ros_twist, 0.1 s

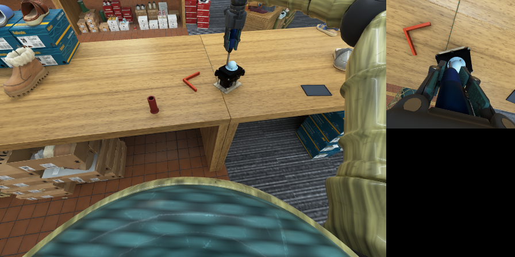R 964 -143 246, 0 -1 -100, 20 -98 1, 32. Base. Camera 123 4 657, 59 3 -81, 6 -100 0

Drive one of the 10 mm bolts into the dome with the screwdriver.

twist: {linear: {x: -0.012, y: -0.001, z: 0.000}, angular: {x: 0.00, y: 0.00, z: 0.00}}
gripper: {position: 0.000}
cmd_vel: {linear: {x: 0.000, y: 0.000}, angular: {z: 0.00}}
